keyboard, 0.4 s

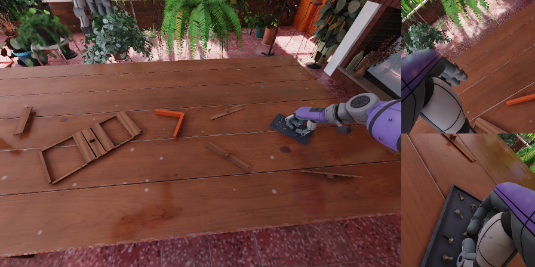R 379 485 425, -5 100 7, -66 -9 75, 1, tips 17 35 105, 18 59 107, 7 43 74, -10 40 66. L -196 86 365, 0 100 0, 8 0 -100, 96, tips 15 12 123, 21 -106 124, 4 -106 125, -13 -107 122. Base. Head -5 50. Camera 484, 0 77 64, 100 0 0

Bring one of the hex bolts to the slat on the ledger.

R> f1 x1 thumb 1 3 -1 index 1 -3 -1 middle 0 0 -4 ring 0 0 -4
